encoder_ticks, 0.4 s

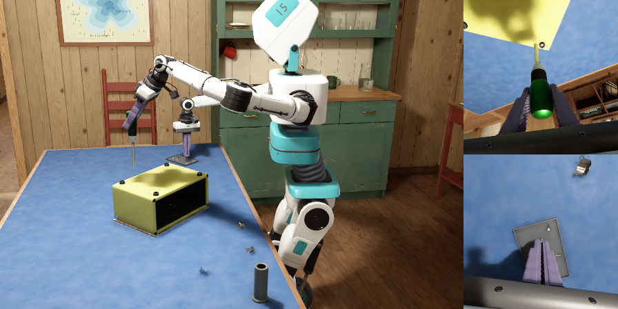R joints 60 51 -65 73 73 -83 80, 530 -392 45, 3 3 -100, 89 46 4, 2. L joints 110 41 -92 77 87 -74 28, 665 241 375, 54 -10 -84, 18 98 0, 38. Torso joints 369. Base. Camera 288 1880 829, 0 -95 -33, -100 -1 1
2727,2634,1308,2874,2882,1104,2962,2,3296,2510,999,2927,3039,1202,2363,38,369,0,0,2048

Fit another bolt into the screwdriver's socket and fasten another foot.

2732,2618,1371,2929,2995,1073,3055,3,3374,2584,1011,3108,3080,1137,2444,0,366,0,0,2048
